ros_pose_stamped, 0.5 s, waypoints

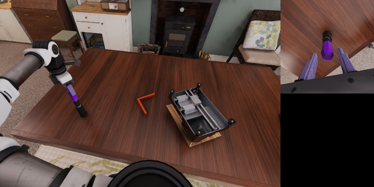R 622 446 219, 0 0 -100, -52 -85 0, 46. Base. Head 11 48. Camera 247 15 695, 66 13 -74, 19 -98 0
pose: {position: {x: 0.6220, y: 0.4458, z: 0.2188}, orientation: {x: 0.963, y: -0.271, z: -0.001, w: 0.001}}
gripper: {position: 0.0460}
base: {forward: 0.0000, left: 0.0000, turn_left: 0.000}
head: {pan: 0.189, tilt: 0.839}

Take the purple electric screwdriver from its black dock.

pose: {position: {x: 0.6217, y: 0.4455, z: 0.1662}, orientation: {x: 0.963, y: -0.270, z: -0.002, w: 0.002}}
base: {forward: -0.0001, left: -0.0002, turn_left: 0.000}
